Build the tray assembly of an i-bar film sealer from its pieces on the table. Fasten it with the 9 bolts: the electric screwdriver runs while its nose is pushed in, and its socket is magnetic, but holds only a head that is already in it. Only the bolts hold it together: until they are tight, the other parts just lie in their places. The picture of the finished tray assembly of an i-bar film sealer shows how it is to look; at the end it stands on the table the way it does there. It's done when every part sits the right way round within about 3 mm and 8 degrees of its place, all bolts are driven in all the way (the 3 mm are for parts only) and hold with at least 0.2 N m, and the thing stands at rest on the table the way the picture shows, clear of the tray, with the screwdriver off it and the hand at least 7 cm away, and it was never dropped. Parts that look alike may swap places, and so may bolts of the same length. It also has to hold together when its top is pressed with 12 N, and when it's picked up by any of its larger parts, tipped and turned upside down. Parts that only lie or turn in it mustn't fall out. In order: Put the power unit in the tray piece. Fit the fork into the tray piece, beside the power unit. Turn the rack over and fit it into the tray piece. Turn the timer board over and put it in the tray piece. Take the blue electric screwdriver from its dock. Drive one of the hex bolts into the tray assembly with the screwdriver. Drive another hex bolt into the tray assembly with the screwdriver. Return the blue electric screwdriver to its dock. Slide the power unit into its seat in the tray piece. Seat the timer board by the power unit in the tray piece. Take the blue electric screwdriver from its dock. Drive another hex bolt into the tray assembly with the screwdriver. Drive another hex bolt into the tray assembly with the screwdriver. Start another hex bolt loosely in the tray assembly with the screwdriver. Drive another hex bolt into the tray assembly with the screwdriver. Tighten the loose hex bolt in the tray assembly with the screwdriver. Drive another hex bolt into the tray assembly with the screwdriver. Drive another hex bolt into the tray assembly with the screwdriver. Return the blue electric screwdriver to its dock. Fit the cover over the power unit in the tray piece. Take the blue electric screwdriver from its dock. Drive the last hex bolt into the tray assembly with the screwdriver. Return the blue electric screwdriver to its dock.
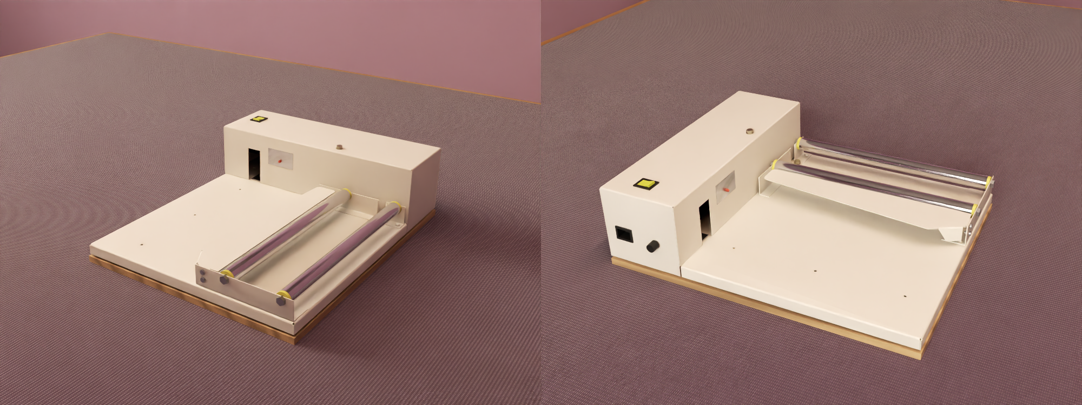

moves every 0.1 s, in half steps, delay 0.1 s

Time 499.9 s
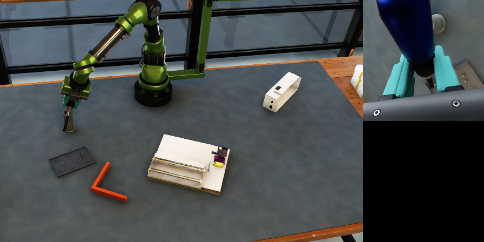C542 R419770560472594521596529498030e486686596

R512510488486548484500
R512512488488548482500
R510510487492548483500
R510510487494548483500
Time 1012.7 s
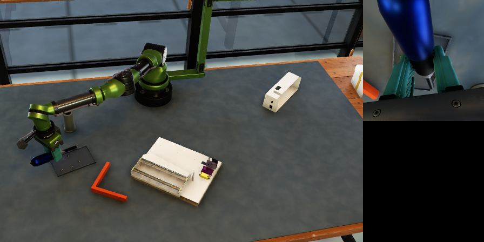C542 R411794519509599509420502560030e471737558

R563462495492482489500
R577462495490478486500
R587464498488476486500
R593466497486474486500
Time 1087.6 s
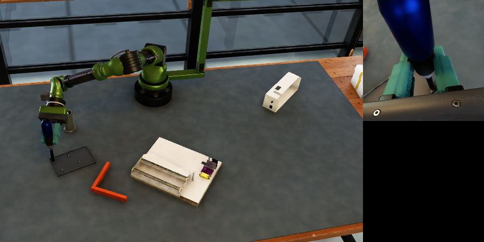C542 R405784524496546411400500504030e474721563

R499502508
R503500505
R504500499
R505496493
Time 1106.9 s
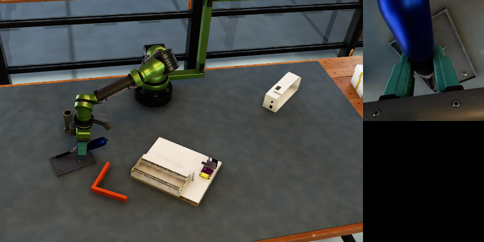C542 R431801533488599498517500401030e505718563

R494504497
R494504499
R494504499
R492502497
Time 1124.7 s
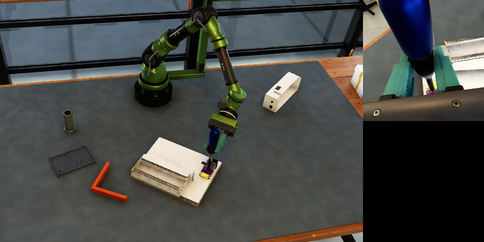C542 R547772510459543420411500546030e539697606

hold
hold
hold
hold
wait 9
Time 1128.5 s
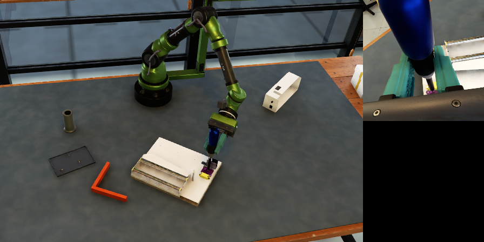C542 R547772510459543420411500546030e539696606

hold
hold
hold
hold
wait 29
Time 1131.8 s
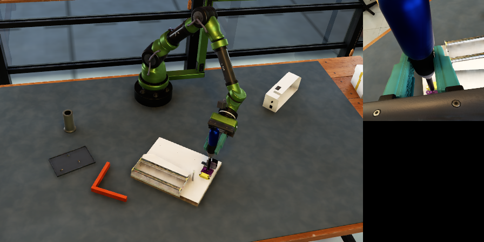C542 R547772510459543420411500546030e539696606

hold
hold
hold
hold
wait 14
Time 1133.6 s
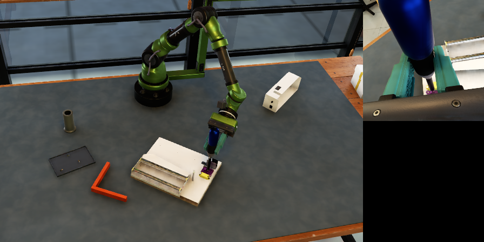C542 R547772510459543420411500546030e539696606

hold
hold
hold
hold
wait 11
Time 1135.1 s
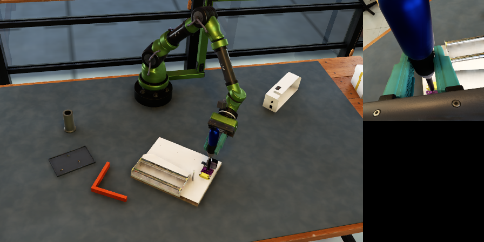C542 R547772510459543420411500546030e539696606

hold
hold
hold
hold
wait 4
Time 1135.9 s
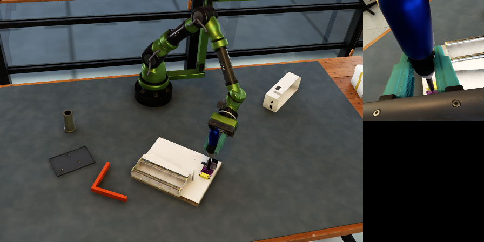C542 R547772510459543420411500546030e539696606

hold
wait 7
R502500498
R505504495
R507506493
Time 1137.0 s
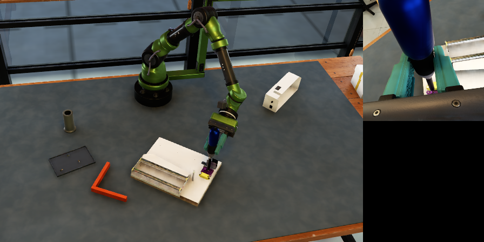C542 R547772510459543420411500546030e539697606

R509508493
R509512493
R505514495
R505510497
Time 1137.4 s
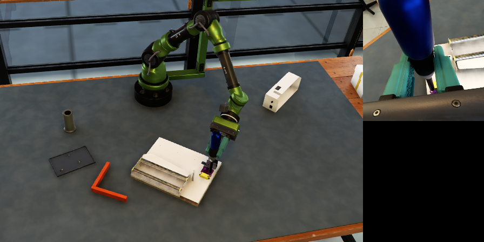C542 R549775508459543420411500546030e541699604

R504506499
R502504500
R500502502
R500502502
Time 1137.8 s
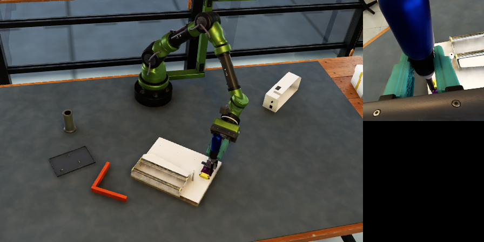C542 R549776508459543420411500546030e542700604

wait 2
R500500500
hold
R498500500
hold
R498500498
R502500498
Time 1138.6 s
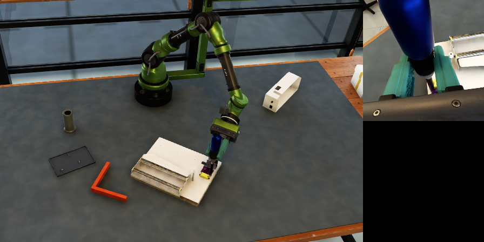C542 R549776508459543420411500545030e542700604

R504500501
R504500503500500500500
R501500504
R499500504
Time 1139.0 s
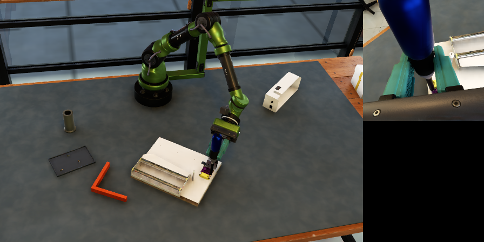C542 R550776508459543420411500546030e542700604

R498500500
hold
R498498498
R500498498
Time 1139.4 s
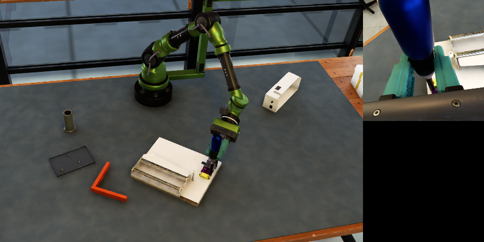C542 R549777508459543420411500546030e542700604

hold
R502500502
hold
hold
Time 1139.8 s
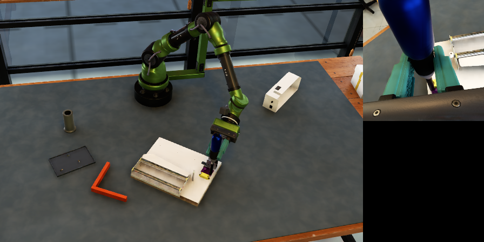C542 R550777508459543420411500546030e542700604

R502500500
hold
hold
hold
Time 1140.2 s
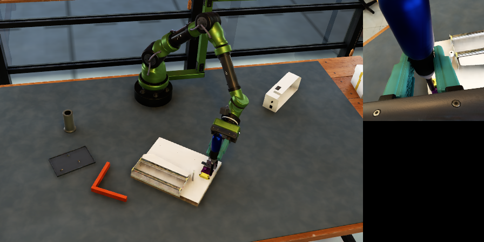C542 R550777509459543420411500546030e542701604

hold
hold
hold
hold
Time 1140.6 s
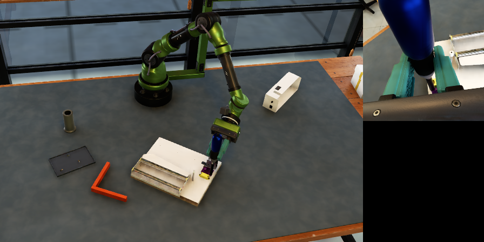C542 R550777509459543420411500546030e542700604

hold
hold
hold
hold
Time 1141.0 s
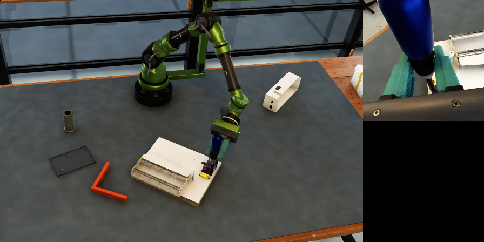C542 R550777509459543420411500546030e542700604

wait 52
R500500500
hold
R502502500
hold
R502500502
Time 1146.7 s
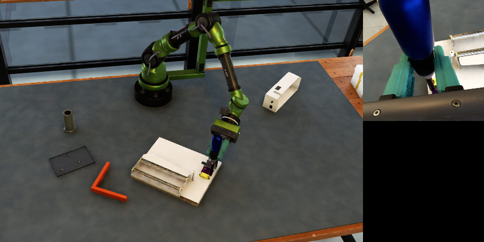C542 R550777508459543420411500546030e543701603

R498500502
R496500499
R498500498
R500500498
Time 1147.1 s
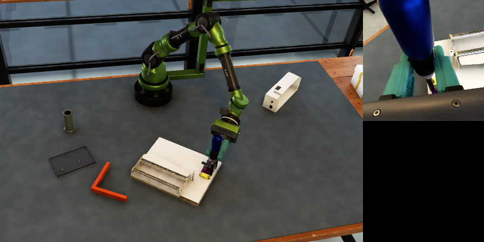C542 R550778509459543420411500546030e542701603

R502500500
R502500502
R499500504
hold
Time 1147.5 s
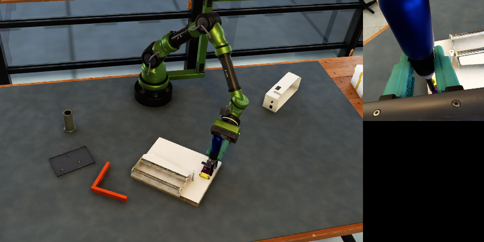C542 R550778509459543420411500546030e543701604

R498500500
R500500498
R502500500
R504500503
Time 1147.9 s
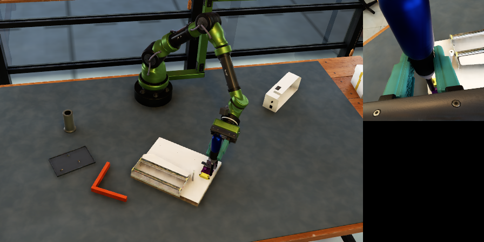C542 R550778508459543420411500546030e543701603

R501502504
R497502504
R498502500
R498502498
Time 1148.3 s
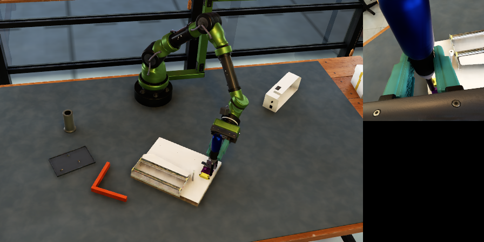C542 R550778509459542419411501545030e543701604

R502502498
R502502500
R502502502
R499502504
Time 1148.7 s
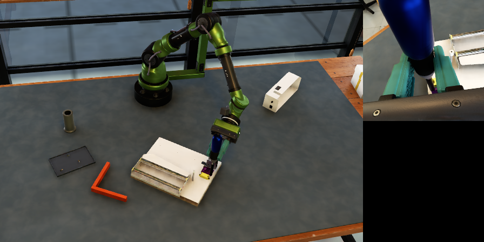C542 R550778509459543420411500546030e543701604

R500502502
R500502500
R500504500
hold
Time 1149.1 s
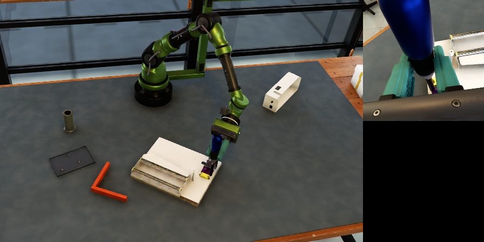C542 R550778509459542419411500546030e543701604

hold
R500504500
hold
hold
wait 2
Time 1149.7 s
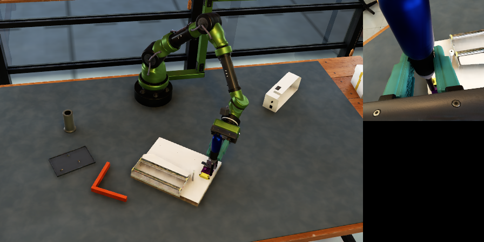C542 R550778509459542419411500546030e543701604

hold
hold
hold
hold
hold
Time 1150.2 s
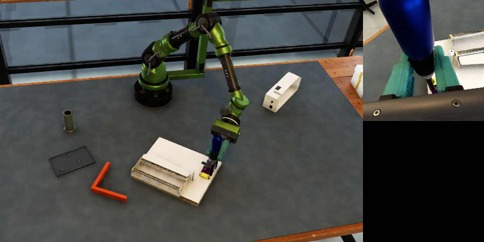C542 R550778509459542419411500546030e543701604

hold
hold
hold
hold
hold
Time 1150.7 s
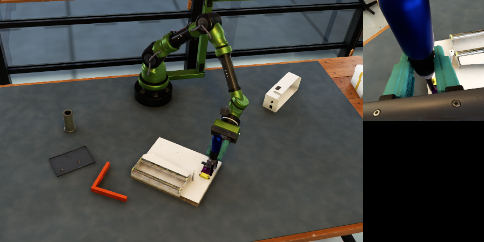C542 R550778509459542419411500546030e543701604

hold
hold
hold
hold
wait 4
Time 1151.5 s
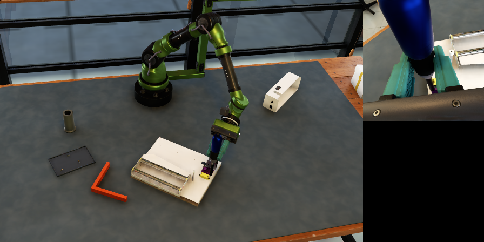C542 R550778509459542419411500546030e543701604

hold
hold
hold
hold
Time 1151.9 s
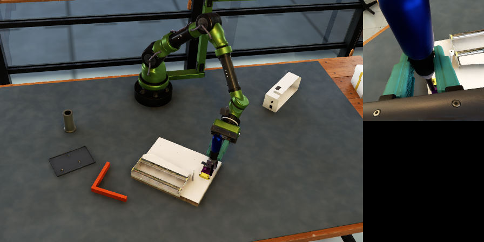C542 R550778509459542419411500546030e543701604

hold
hold
hold
hold
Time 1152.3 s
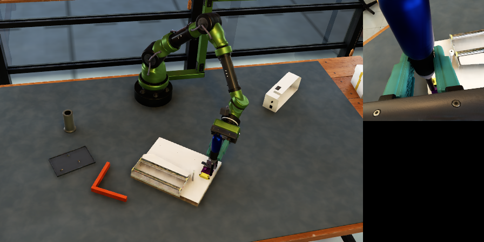C542 R550778509459542419411500546030e543701604

hold
hold
hold
hold
